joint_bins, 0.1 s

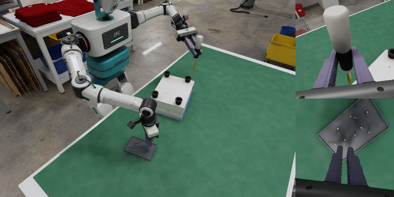R joints 81 32 -87 55 -95 84 145, 605 -283 51, 0 1 -100, -85 53 0, 10. L joints 109 77 -100 125 -116 39 39, 562 236 310, 81 -36 -46, -41 -91 0, 29. Torso joints 316. Base. Camera 916 -694 840, -45 58 -68, 79 61 0

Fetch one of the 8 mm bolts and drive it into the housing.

128 128 128 128 128 128 128 21 126 115 130 121 133 124 126 0 128 128 128 128
